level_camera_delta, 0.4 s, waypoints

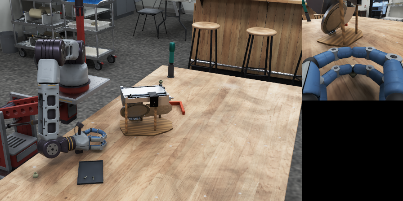R -187 782 1385, 81 11 58, 58 -1 -81, 0, tips 18 -7 130, 18 6 129, -18 9 131, -18 -9 131. Base. Camera 825, 1 40 92, 100 -2 0

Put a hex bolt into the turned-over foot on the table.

R500500500500500500516t500488502i500512501m500510500r500491500 B500500500
